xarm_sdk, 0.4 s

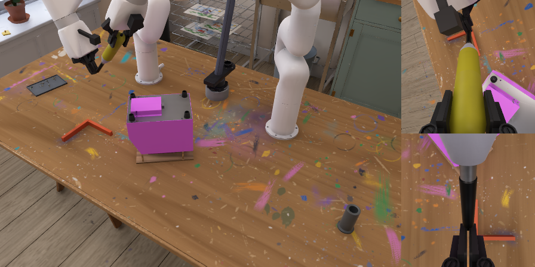R 424 -255 268, 0 45 -89, 100 -1 0, 2. L 424 -102 417, 11 -43 -90, -92 30 -25, 33. Camera 1132 648 928, -63 -41 -66, -55 84 1
right.set_servo_cartesian([423.9, -254.5, 268.1, -179.9, -26.9, 89.6])
right.set_gripper_position(18)
left.set_servo_cartesian([424.0, -101.6, 417.5, -164.2, -21.1, -113.7])
left.set_gripper_position(319)

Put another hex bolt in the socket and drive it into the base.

right.set_servo_cartesian([423.5, -254.3, 268.7, -179.8, -27.0, 89.7])
right.set_gripper_position(0)
left.set_servo_cartesian([424.6, -101.2, 417.2, -153.5, -15.2, -130.3])
left.set_gripper_position(0)
